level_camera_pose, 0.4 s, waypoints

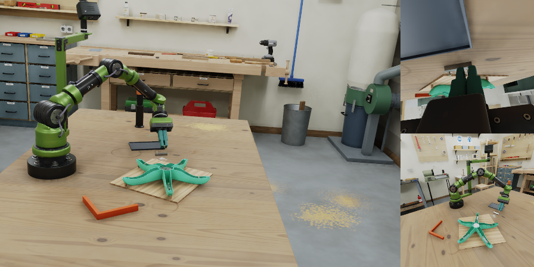R -116 590 1682, 21 71 -67, 96 0 29, 6. Camera 626, 2 30 95, 100 -7 0
R471648671521571433596500529006

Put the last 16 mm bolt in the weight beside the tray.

R472648669521571433596500529000
